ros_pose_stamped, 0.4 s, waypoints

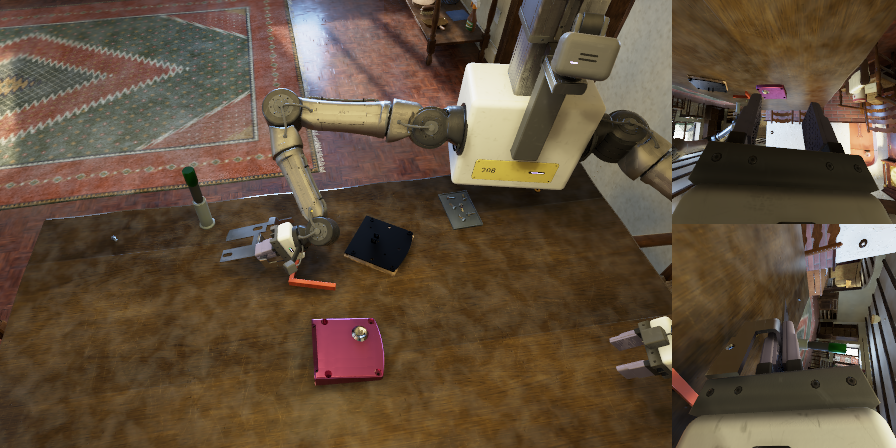R 322 -641 150, 16 -92 -36, 0 -37 93, 3. L 565 156 217, 0 -64 -77, 99 -11 9, 52. Base. Camera 986 -371 1095, -63 -7 -77, -10 100 -1
right_pose: {position: {x: 0.3221, y: -0.6409, z: 0.1495}, orientation: {x: 0.824, y: 0.045, z: 0.067, w: 0.561}}
right_gripper: {position: 0.0029}
left_pose: {position: {x: 0.5647, y: 0.1564, z: 0.2171}, orientation: {x: 0.709, y: 0.617, z: -0.224, w: 0.259}}
left_gripper: {position: 0.0518}
base: {forward: 0.0000, left: 0.0000, turn_left: 0.000}

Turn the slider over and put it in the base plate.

right_pose: {position: {x: 0.3241, y: -0.6462, z: 0.0902}, orientation: {x: 0.823, y: 0.046, z: 0.066, w: 0.563}}
right_gripper: {position: 0.0004}
left_pose: {position: {x: 0.5647, y: 0.1563, z: 0.1577}, orientation: {x: 0.709, y: 0.617, z: -0.224, w: 0.259}}
